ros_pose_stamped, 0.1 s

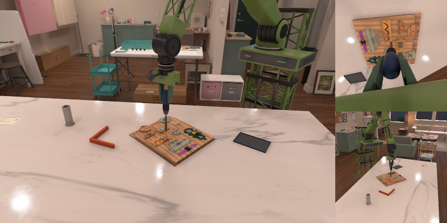R 877 -68 196, 2 0 -100, 18 -98 0, 34. Base. Camera 1478 572 593, -62 -64 -45, -72 69 0
pose: {position: {x: 0.8774, y: -0.0682, z: 0.1963}, orientation: {x: -0.996, y: -0.088, z: -0.008, w: 0.001}}
gripper: {position: 0.0339}
base: {forward: 0.0000, left: 0.0000, turn_left: 0.000}

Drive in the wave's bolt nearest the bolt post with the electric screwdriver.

pose: {position: {x: 0.8780, y: -0.0691, z: 0.1881}, orientation: {x: -0.996, y: -0.089, z: -0.008, w: 0.001}}
gripper: {position: 0.0237}
